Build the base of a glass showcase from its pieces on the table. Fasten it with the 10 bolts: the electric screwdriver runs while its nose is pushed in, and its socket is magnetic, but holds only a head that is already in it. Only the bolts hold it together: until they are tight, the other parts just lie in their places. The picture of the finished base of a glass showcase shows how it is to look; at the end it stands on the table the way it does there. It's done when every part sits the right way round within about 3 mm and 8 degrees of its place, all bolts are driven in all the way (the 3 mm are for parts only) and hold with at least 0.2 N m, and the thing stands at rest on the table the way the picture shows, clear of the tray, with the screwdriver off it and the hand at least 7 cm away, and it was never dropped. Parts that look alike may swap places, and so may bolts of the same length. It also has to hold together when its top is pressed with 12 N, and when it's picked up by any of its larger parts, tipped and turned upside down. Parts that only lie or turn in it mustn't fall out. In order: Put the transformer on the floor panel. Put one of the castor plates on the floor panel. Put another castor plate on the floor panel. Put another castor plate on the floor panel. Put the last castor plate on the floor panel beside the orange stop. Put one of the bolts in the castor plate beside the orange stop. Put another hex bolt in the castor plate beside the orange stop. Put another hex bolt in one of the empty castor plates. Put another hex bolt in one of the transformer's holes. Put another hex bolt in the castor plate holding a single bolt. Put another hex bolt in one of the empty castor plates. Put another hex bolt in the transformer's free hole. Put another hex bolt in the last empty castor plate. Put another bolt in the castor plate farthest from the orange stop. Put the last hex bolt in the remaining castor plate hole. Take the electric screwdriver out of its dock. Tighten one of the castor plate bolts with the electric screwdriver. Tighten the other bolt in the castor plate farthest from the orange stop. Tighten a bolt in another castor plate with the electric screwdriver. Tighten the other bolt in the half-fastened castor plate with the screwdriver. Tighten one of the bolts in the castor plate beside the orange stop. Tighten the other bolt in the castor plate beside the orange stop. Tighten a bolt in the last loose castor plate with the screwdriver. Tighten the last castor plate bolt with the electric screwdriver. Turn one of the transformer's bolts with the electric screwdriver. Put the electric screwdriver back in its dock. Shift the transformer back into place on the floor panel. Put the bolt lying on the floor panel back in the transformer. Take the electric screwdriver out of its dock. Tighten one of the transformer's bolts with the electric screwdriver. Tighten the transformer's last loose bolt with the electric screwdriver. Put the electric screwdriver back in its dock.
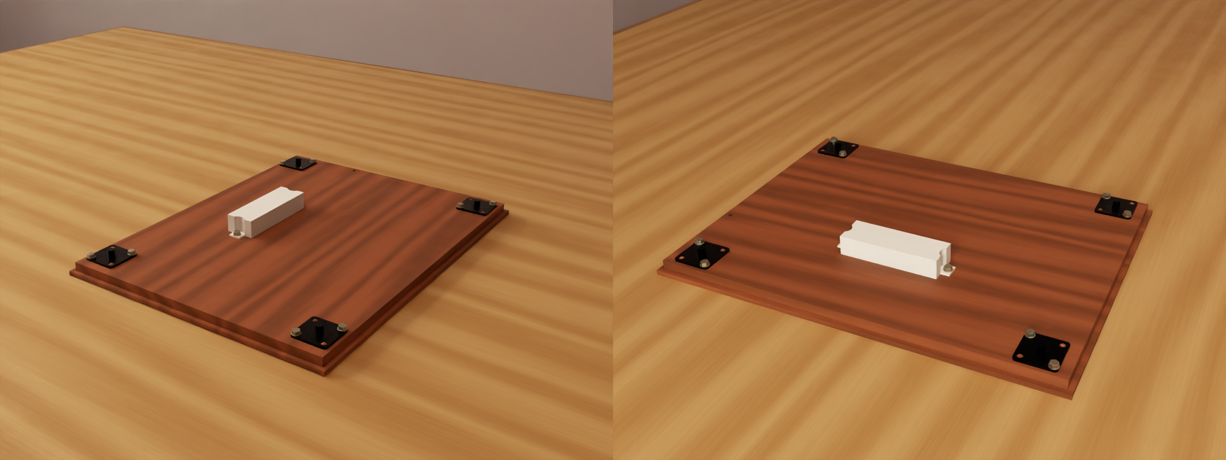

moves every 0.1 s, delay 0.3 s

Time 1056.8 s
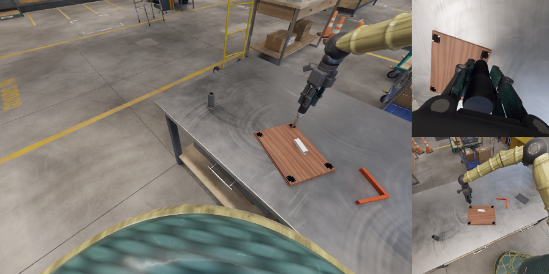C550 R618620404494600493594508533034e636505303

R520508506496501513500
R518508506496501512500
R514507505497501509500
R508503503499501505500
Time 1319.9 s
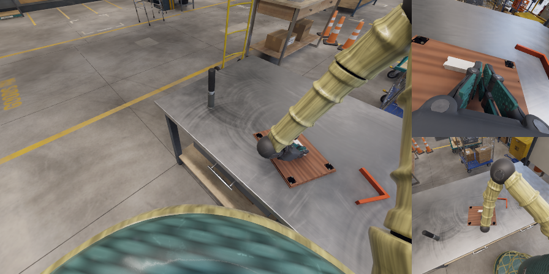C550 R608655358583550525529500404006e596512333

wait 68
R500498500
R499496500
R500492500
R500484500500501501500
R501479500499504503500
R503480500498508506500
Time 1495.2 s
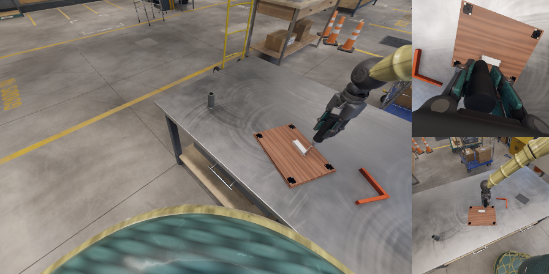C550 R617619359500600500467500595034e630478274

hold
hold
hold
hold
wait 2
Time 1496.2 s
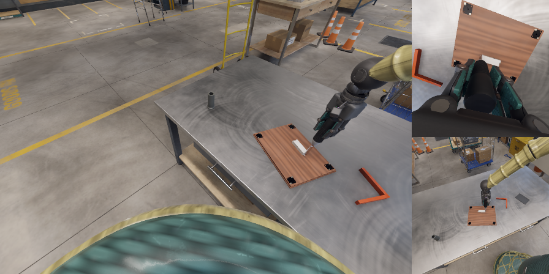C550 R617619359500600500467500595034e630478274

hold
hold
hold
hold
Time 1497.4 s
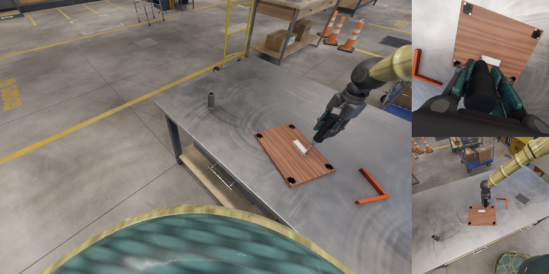C550 R617619359500600500467500595034e630478274

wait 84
R500502499
R500503499
hold
R500503500
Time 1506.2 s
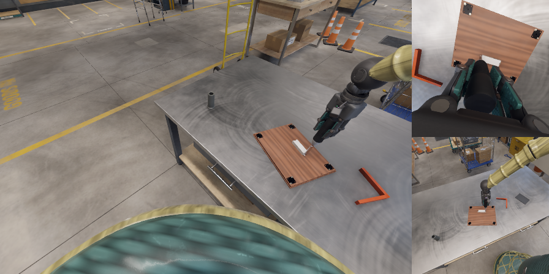C550 R617619359500600500467500595034e630478274

hold
hold
hold
hold
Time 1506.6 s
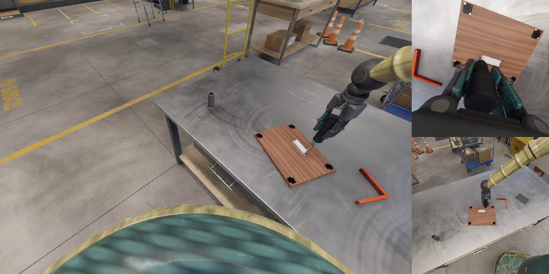C550 R617620359500600500467500594034e630478273

R500503500
hold
hold
hold
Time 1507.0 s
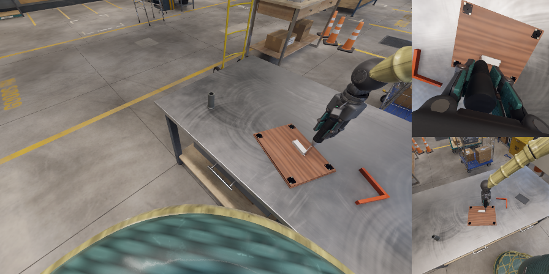C550 R617620359500600500467500594034e630478274

R499503500
hold
hold
hold
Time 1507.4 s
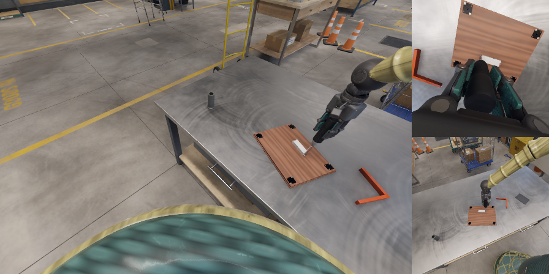C550 R617620359500600500467500595034e631479274

hold
hold
hold
hold
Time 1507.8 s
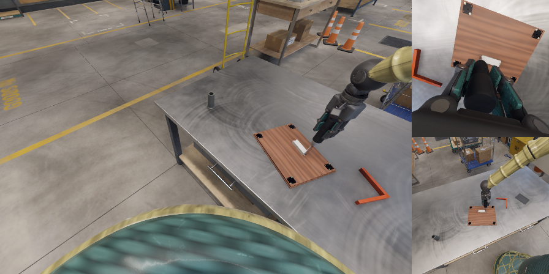C550 R617620359500600500467500594034e630478274

hold
R500503500
hold
hold
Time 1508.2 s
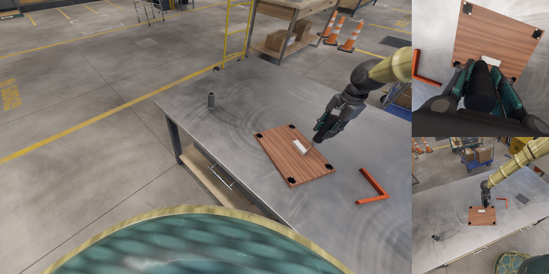C550 R617620359500600500467500594034e630478274

R500503500
hold
hold
hold
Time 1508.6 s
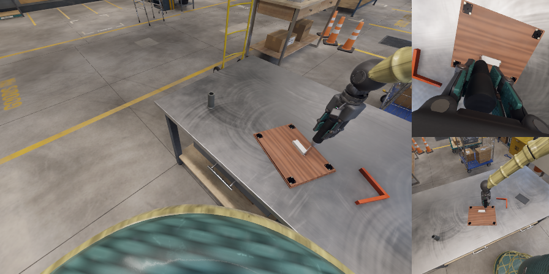C550 R617621359500600500467500594034e630479274

R499503500
hold
hold
hold
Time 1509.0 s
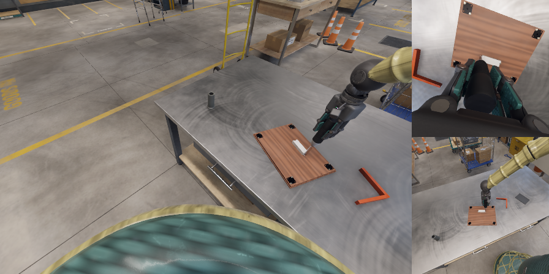C550 R617621359500600500467500594034e630479274

R500504500
hold
hold
hold
hold
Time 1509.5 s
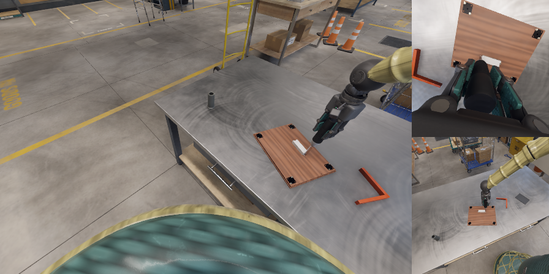C550 R617621359500600500467500594034e630479275

hold
hold
hold
hold
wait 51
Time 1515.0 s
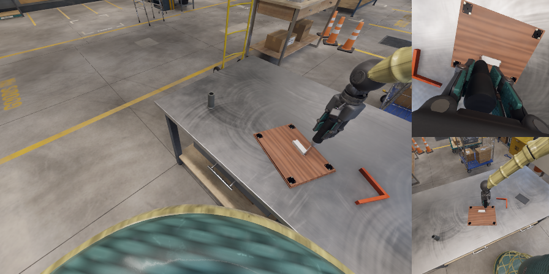C550 R617621359500600500467500595034e630479275

hold
hold
hold
hold
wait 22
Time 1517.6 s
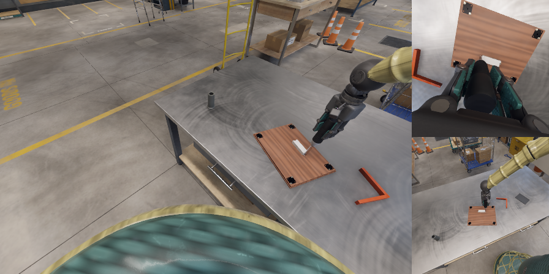C550 R617621359500600500467500595034e630479275

hold
hold
hold
hold
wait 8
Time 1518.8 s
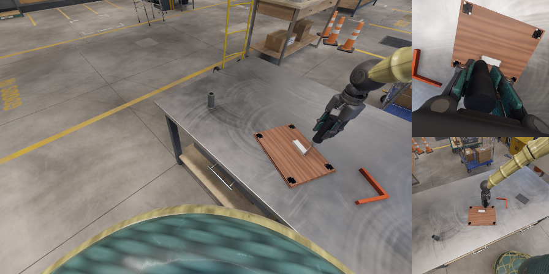C550 R617621359500600500467500595034e630479275

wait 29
R500503499
R500502499
R501500497501500501500
R502499494503500502500
R504499489507500503500
R505501484510500504500
R506502481512500504500
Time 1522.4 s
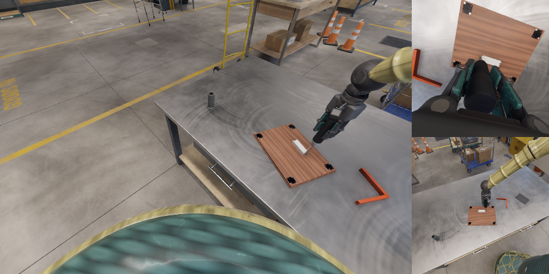C550 R617620359499600501467499594034e631478273

R507503480512500505500e516501464
R507505480512500505500
R507506480511500505500
R506506482510500504500
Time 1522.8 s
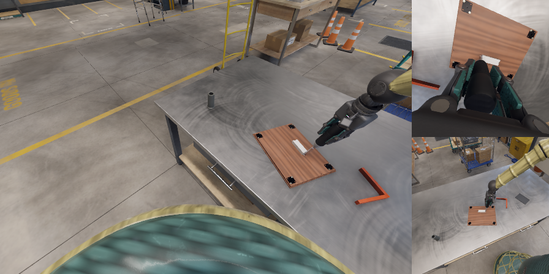C550 R619620352494598517468483593034e637478260

R505506485508500504500
R503504490505500502500
R501502495502500501500
R499500498
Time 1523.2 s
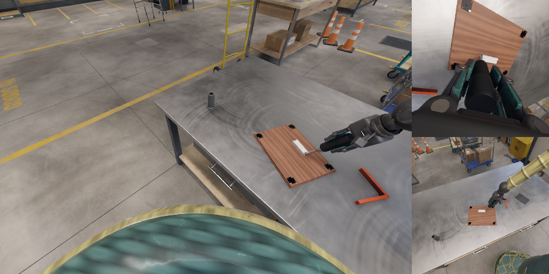C550 R622623344487592536470462587034e644480244

R499498499
hold
R499497500
hold
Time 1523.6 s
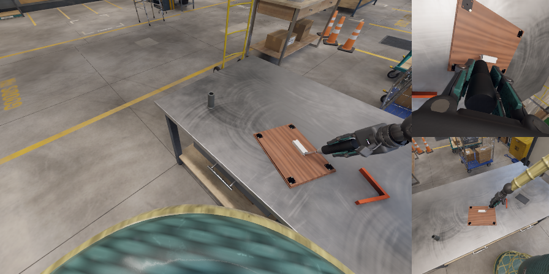C550 R623624341485589542471455585034e646481239

hold
hold
R499498499501500500500
hold
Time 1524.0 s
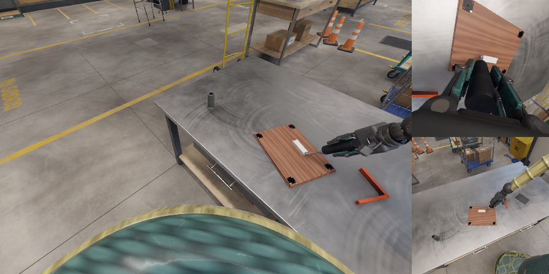C550 R623623341485590541471457585034e646481239

R500499500
hold
hold
hold
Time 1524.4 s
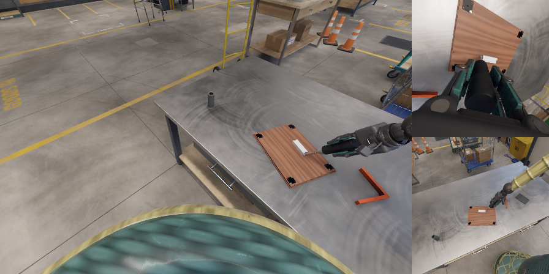C550 R623623341485590541471456585034e646481239

hold
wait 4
R499497500
R499494500
R499490500
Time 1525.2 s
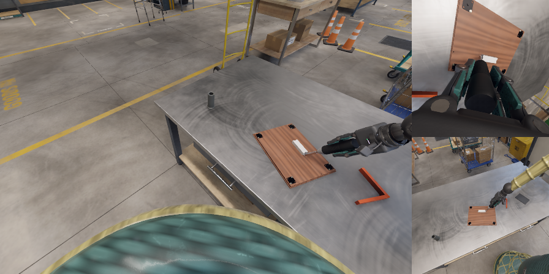C550 R623623341485590541471456585034e646481239

R499487500
R498484502500500500500e493493494
R497484507498500499500e484486505
R494484514495500498500
